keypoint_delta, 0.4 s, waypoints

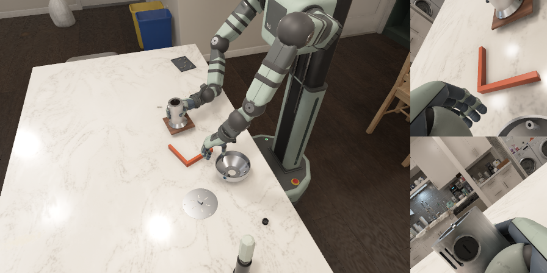R -130 757 905, -23 0 -97, -97 0 23, 36, tips 13 15 103, 17 66 104, 4 62 104, -10 64 101. L 34 761 683, 13 99 -3, 97 -13 -22, 34, tips 13 -16 104, 18 -62 105, 3 -63 105, -10 -63 102. Base. Camera 1613, 0 70 71, 100 1 0

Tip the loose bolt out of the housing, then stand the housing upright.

R501508500485500504513500497t502530493i500482497m500490496r500494499 L500500500t500500500i500500500m500501500r500500500 B500500500
